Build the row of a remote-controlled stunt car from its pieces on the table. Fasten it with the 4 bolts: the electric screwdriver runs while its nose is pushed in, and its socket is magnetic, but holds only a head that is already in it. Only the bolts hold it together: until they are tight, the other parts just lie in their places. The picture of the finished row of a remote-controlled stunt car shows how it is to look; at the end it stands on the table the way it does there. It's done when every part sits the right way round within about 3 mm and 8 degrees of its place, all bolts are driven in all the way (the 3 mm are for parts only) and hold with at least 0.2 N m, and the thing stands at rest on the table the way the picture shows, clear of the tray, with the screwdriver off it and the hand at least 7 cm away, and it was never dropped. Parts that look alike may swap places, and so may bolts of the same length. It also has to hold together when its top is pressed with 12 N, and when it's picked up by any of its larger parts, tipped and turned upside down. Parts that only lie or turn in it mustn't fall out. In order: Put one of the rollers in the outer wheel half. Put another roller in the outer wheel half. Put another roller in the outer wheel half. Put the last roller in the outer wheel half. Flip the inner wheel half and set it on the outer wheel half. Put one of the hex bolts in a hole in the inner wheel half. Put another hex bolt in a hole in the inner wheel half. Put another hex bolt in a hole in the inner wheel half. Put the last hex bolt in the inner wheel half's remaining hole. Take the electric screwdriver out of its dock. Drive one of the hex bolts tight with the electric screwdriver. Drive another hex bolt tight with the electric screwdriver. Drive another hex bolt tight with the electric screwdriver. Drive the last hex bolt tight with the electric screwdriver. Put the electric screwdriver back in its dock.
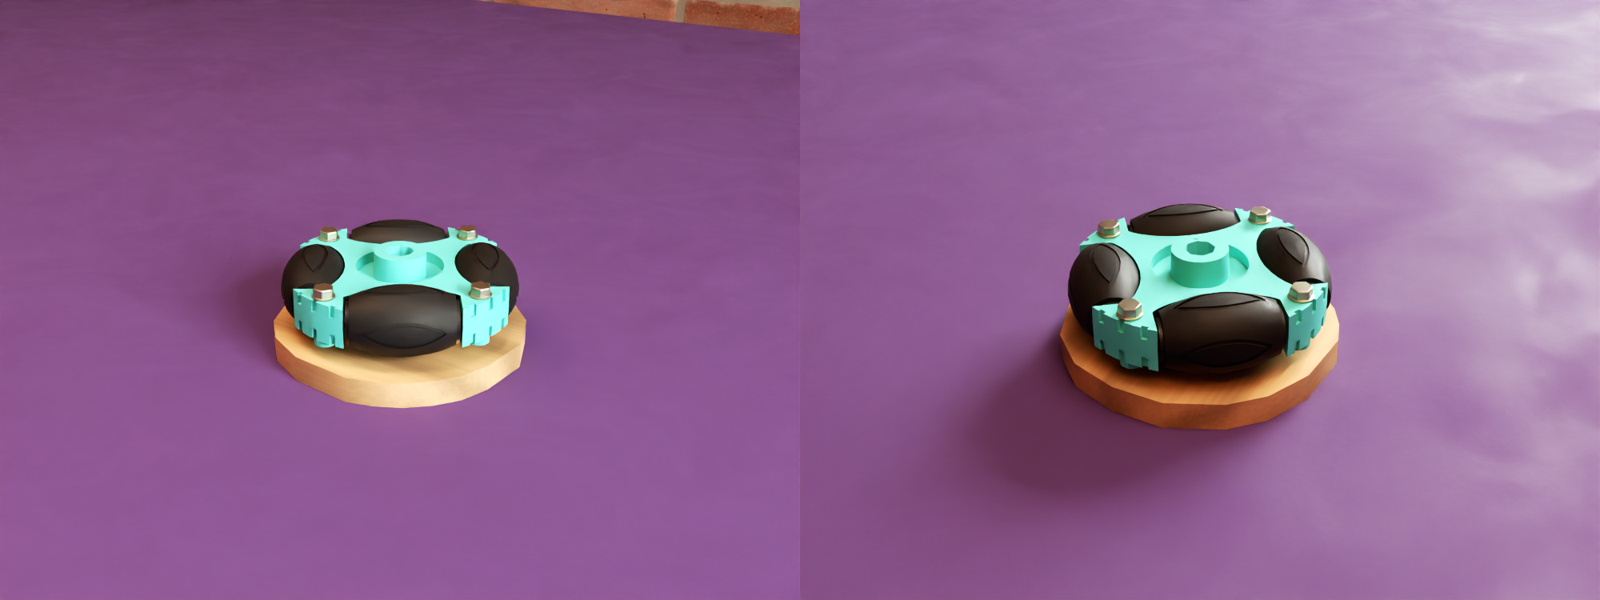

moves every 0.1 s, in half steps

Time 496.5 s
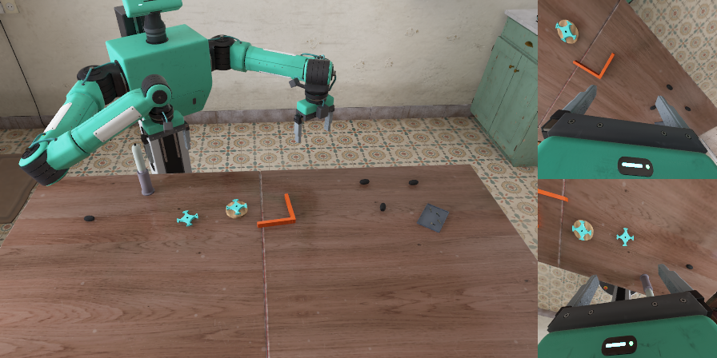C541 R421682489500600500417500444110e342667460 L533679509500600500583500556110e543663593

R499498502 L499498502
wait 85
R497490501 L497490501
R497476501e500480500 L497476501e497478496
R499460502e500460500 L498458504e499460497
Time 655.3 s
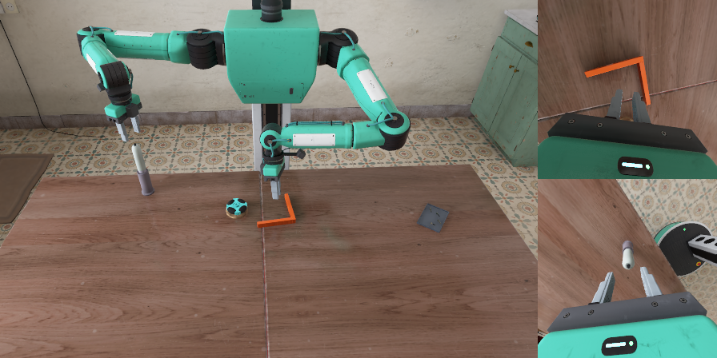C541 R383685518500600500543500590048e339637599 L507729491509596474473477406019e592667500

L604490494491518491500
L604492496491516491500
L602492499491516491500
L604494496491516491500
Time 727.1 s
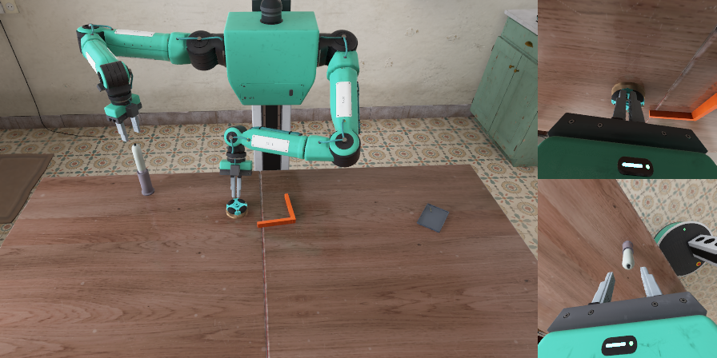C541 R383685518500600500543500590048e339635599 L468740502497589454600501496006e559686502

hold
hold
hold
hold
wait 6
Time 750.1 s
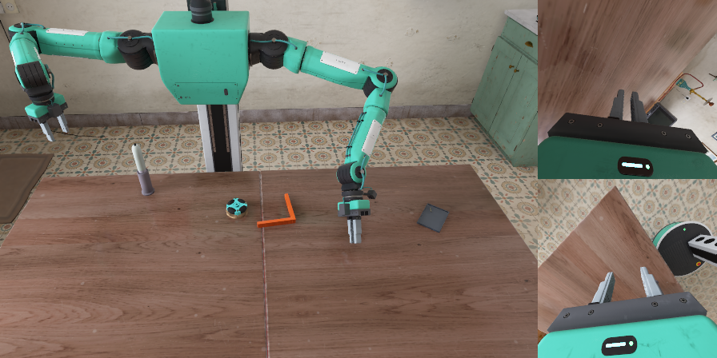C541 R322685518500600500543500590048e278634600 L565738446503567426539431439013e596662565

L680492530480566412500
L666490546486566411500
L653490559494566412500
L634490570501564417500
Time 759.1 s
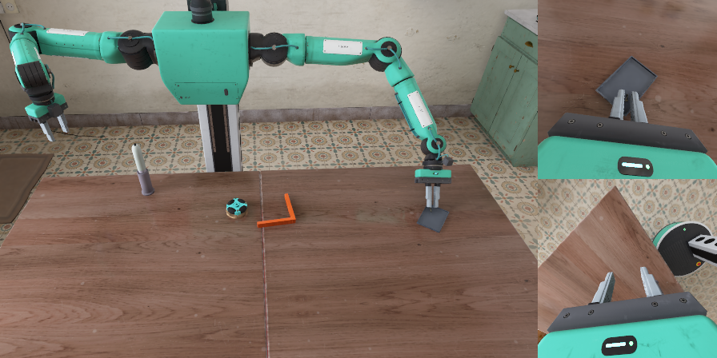C541 R322684518500600500543500590048e278634600 L641743490496572431400500505012e602645588

L496508502
L498508502
L500506502
L498504502
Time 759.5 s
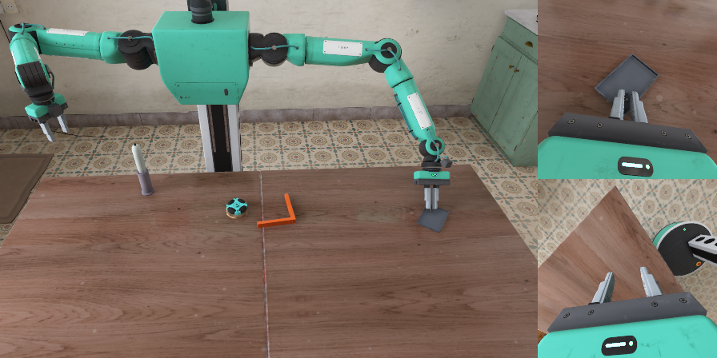C541 R322684518500600500543500590048e278634600 L641745490497572431400500504012e602646588

L498502502
L500500502
L500500500
hold
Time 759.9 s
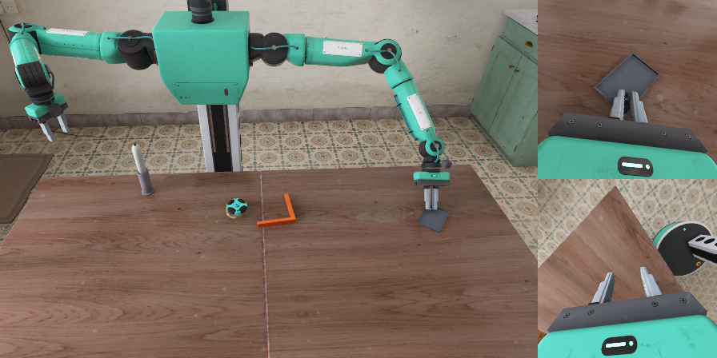C541 R322684518500600500543500590048e278634600 L641746490497572431400500504012e602646587

hold
L498500502500500500488
hold
hold
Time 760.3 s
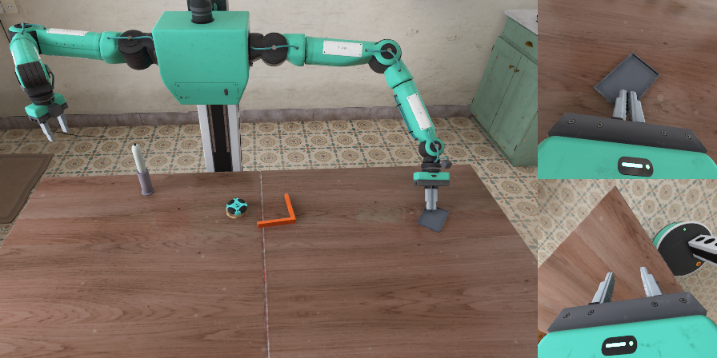C541 R322684518500600500543500590048e278634600 L641746490497572431400500504006e602646587

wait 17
L498496502
L500482502500500498500
L498468500502502496500
L488464501507506487500
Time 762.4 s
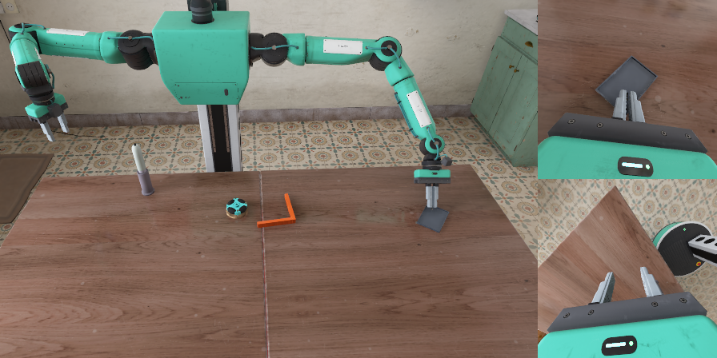C541 R322684518500600500543500590048e278634600 L640742490498573432400502505006e602644588

L476468503510510479500
L462474504511512475500
L450476504513512474500
L444478504511512477500
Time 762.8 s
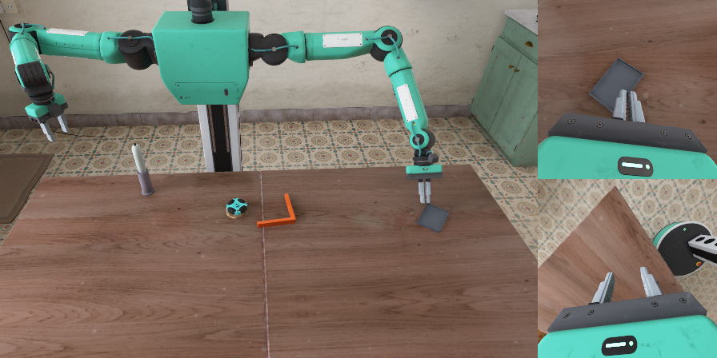C541 R322684518500600500543500590048e278634600 L633738490506578437402517512006e602636592

L448480504510510481500
L450484504508508485500
L452486501509508487500
L446488500509508489500
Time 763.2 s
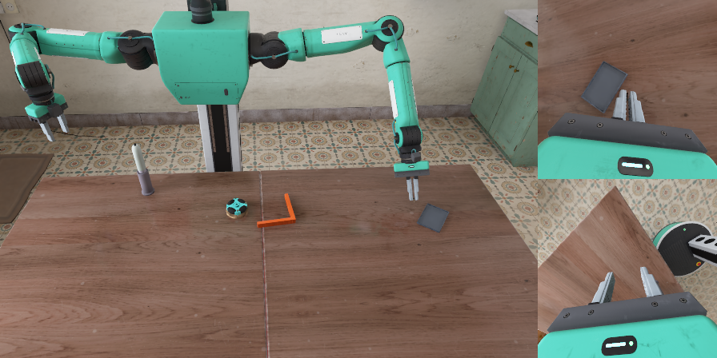C541 R322684518500600500543500590048e278634600 L622734490512581443407529522006e601626589

L440488501509508487500
L438488503509508487500
L436488503509508487500
L424486504511508487500
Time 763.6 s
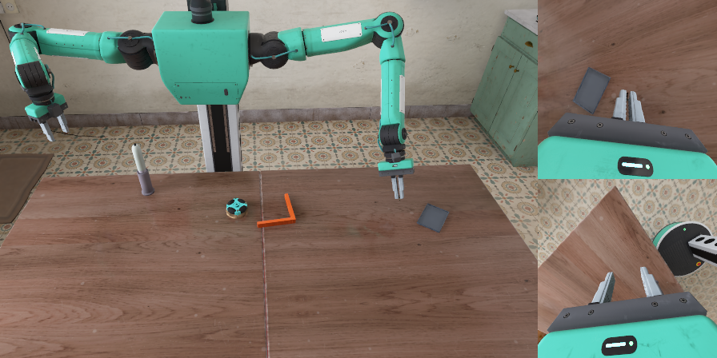C541 R322684518500600500543500590048e278634600 L608732491516583447411535529006e601623589

L410484504512510483500
L400484503512512483500
L395486500512512483500
L399488499514510484500
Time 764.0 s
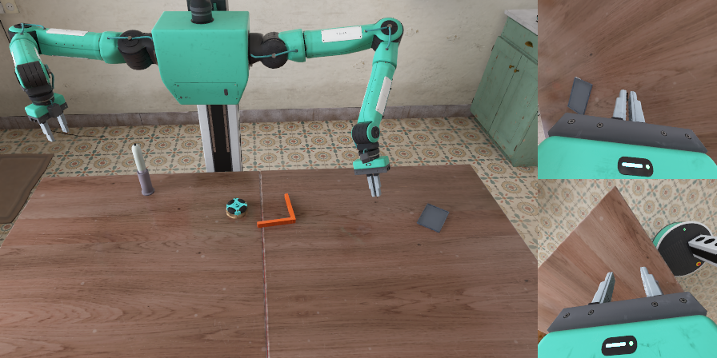C541 R322685518500600500543500590048e278634600 L587729491523585453419543540006e601629589

L403488499515510486500
L401490499513510487500
L399490499513510487500
L395492500515510486500
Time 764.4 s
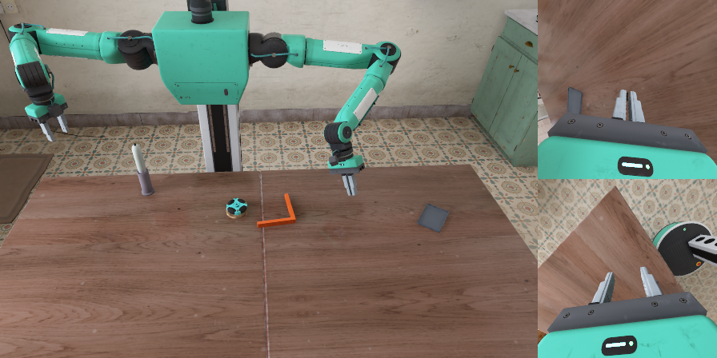C541 R322685518500600500543500590048e278634600 L569727490527587459426546548006e602648586

L394494502515512486500
L394498502515510486500
L396498502515510486500
L394498502515510488500
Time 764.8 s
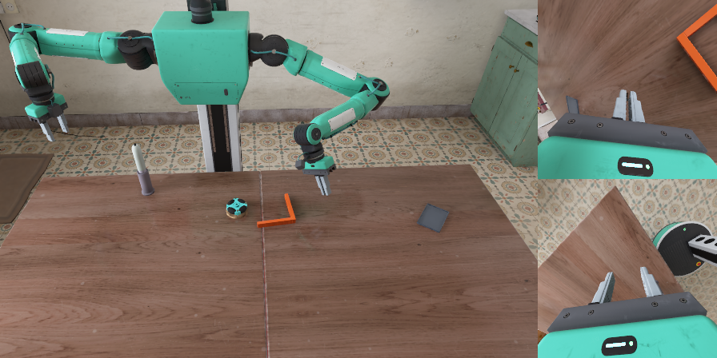C541 R322685518500600500543500590048e278634600 L547726490533588466435547559006e594677575

L396500503515510488500e438588412
L394502506515510488500e441554400
L394502506515510488500e442526390
L402502505515510490500e442508392
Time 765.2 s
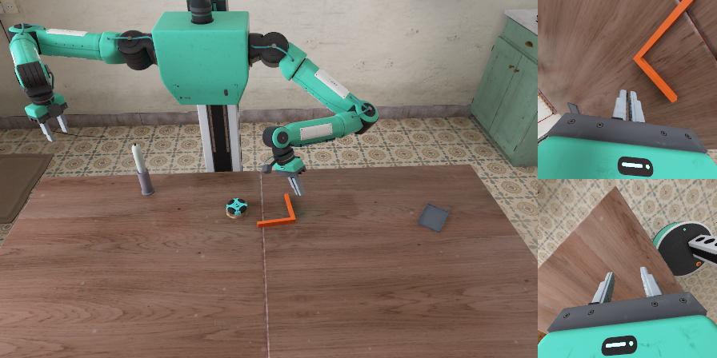C541 R322685518500600500543500590048e278634600 L522727491539588473445545570006e582690554

L408502504515510492500e444492396
L408500502515510492500e445460383
L401500501517512490500e433434369
L399500499519512490500e419432372
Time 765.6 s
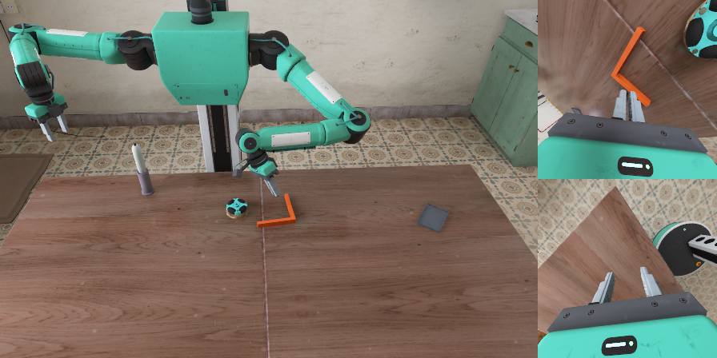C541 R322685518500600500543500590048e278635600 L502727491544588480454541579006e569683530

L395502498521512490500e403444384
L395506500521512492500e394452399
L398506501523512491500e387448410
L401510501525514491500e383444420
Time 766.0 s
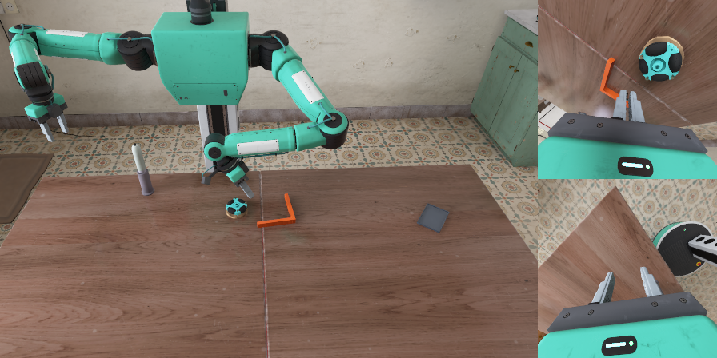C541 R322685518500600501543500590048e278635600 L482728490549587489463532587006e547672508

L401516501529516491500e374444431
L410522502531518491500e375450445
L424524502531518491500e385456460
L446524504531516493500e407466474
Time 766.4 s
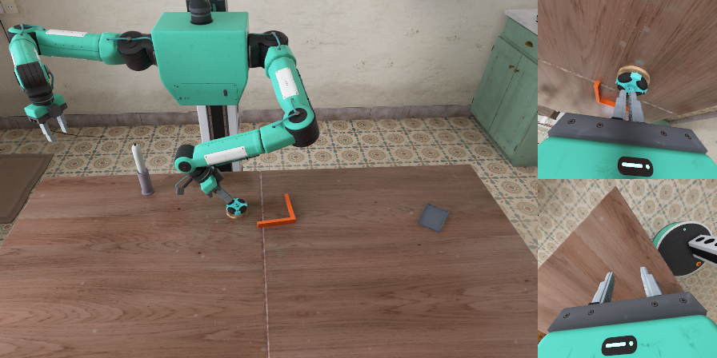C541 R321685518500600501543500590048e278635600 L462734490556583503478512597006e522661496

L468524504529514493500e430474486
L488522501522510496500e455484491
L500518502e477488496
L502514504
